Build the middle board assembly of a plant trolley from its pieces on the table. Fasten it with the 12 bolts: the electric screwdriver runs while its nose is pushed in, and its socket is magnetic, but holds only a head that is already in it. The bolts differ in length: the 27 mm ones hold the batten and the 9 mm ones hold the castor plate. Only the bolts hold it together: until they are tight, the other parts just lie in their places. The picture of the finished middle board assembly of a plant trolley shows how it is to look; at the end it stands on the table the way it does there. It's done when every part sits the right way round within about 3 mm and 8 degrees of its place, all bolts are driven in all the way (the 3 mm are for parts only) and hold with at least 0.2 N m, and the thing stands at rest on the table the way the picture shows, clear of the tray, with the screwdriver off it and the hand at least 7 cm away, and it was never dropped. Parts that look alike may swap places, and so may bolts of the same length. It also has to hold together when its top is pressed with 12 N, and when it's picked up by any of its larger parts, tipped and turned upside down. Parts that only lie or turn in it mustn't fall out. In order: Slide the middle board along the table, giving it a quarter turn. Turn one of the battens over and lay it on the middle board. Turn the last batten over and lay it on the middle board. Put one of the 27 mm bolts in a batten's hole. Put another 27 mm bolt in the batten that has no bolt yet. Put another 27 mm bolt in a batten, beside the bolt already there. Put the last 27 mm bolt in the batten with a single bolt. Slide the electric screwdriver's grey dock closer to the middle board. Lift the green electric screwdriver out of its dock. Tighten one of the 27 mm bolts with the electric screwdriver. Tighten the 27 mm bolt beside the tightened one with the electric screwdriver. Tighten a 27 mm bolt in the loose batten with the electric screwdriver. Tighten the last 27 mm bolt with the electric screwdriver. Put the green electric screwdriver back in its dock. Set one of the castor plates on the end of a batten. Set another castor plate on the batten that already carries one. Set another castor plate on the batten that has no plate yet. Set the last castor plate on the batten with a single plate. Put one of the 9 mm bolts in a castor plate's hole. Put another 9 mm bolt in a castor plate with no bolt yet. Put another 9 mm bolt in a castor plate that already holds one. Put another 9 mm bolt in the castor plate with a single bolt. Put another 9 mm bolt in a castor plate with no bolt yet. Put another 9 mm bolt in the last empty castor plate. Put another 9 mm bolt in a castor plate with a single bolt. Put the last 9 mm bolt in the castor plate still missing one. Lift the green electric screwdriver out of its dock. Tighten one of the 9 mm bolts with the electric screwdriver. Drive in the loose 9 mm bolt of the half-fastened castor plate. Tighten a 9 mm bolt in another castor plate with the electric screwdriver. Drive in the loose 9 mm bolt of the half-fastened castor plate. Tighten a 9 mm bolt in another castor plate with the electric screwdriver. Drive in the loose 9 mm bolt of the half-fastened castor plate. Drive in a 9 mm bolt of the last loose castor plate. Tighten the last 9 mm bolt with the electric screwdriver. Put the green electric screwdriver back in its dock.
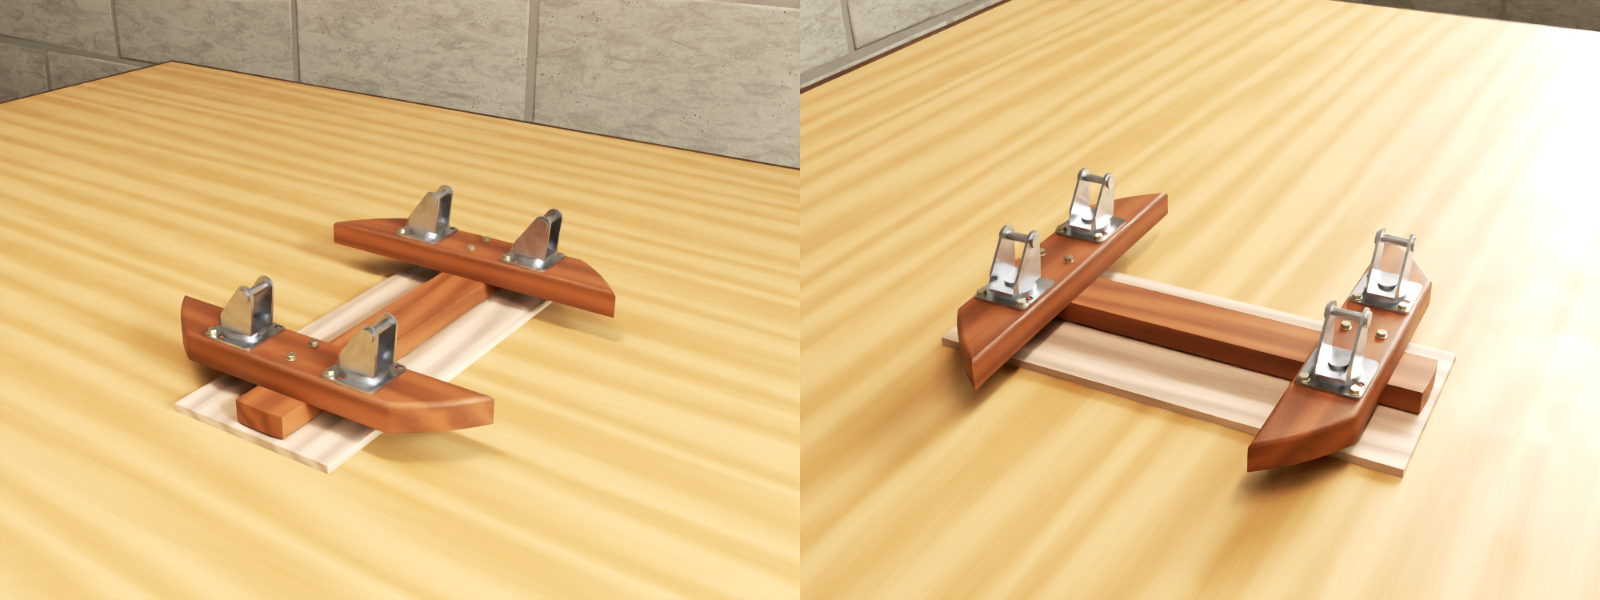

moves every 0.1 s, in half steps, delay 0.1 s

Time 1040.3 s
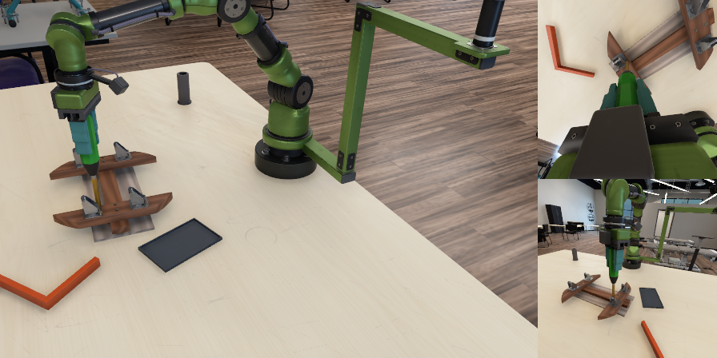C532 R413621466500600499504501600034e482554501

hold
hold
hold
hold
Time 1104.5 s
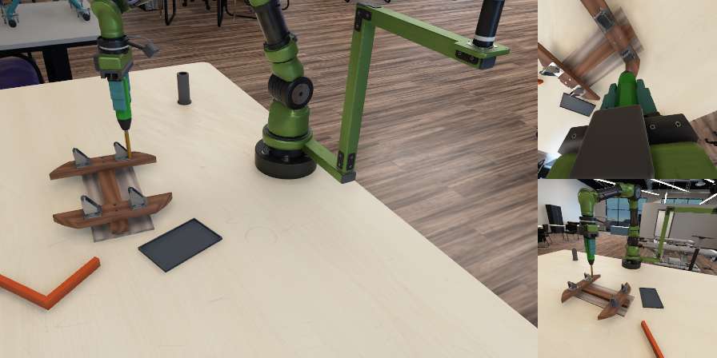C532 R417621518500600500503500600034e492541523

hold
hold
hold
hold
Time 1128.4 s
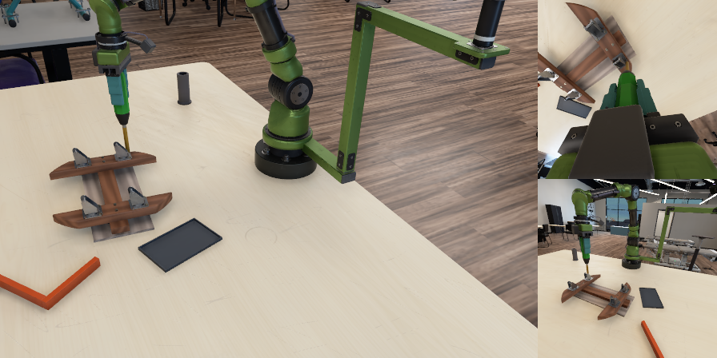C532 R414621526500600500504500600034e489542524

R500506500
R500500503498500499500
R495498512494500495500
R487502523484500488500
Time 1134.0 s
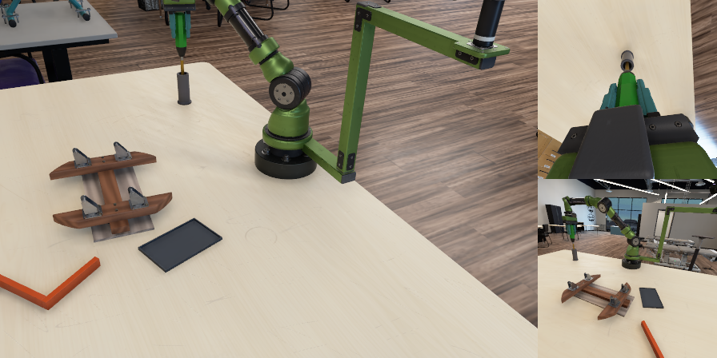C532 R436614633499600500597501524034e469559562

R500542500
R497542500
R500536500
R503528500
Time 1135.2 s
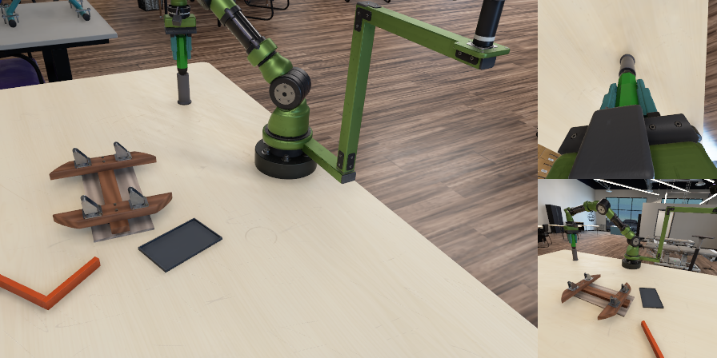C532 R436629633499600500597501524034e466562562

hold
hold
hold
R502502501501500498533
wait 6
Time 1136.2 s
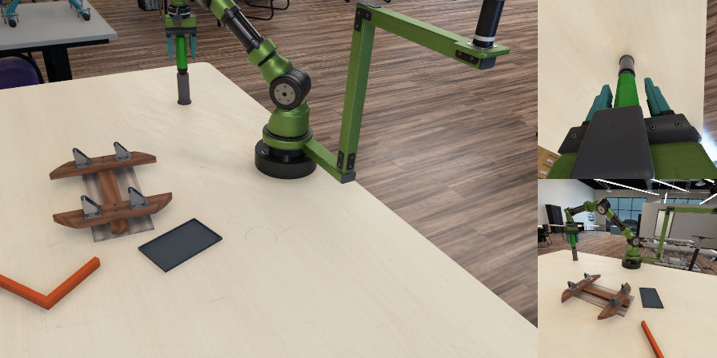C532 R436630633499600501597500524066e466562562

R500500500
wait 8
R501500498
R501500493
R502500486
R505498473
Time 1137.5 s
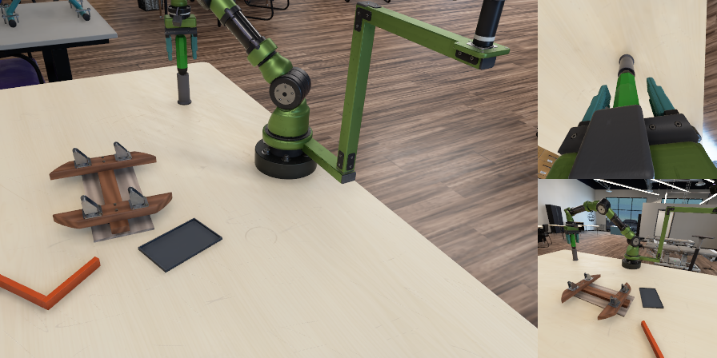C532 R436630633499600501597500524067e466561561

R510494458
R512492447e513472452
R513492442
R512492450
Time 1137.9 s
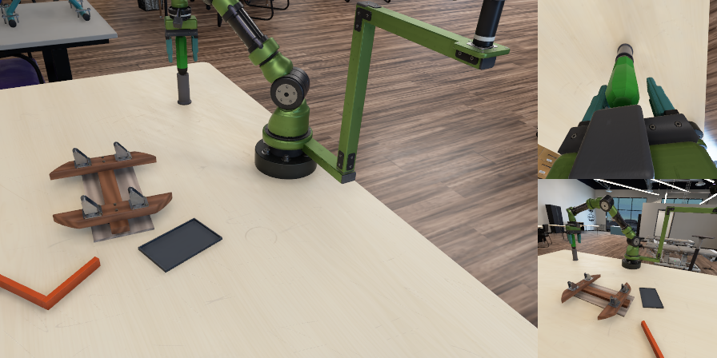C532 R438629624499600501597500524067e468556553

R509494463
R507496474
R505498483
hold
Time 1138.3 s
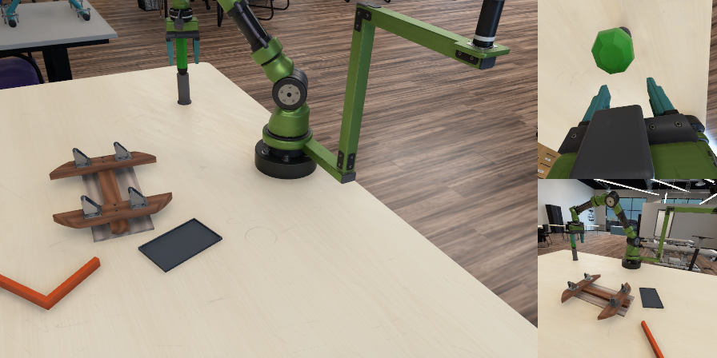C532 R440627616499600501597500524067e472551546

hold
R500500500
hold
hold
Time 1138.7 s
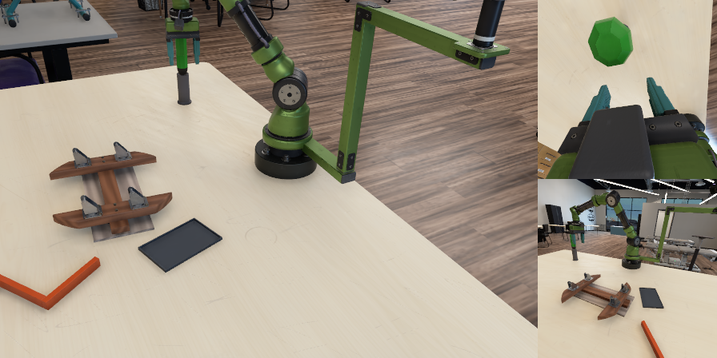C532 R440627615499600501597500524067e473551546

hold
hold
hold
hold
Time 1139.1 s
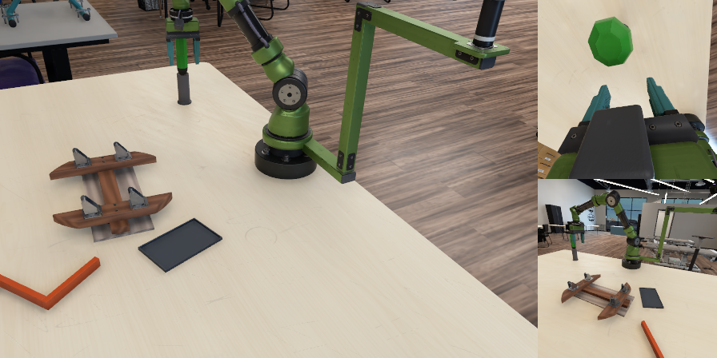C532 R440627615499600501597500524067e473551546

hold
hold
hold
hold
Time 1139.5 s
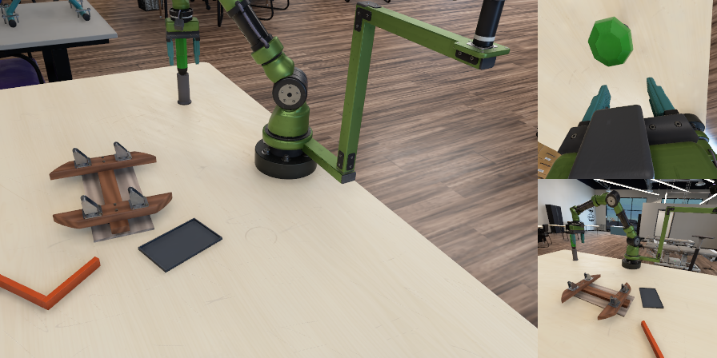C532 R440627615499600501597500524067e473551546

done
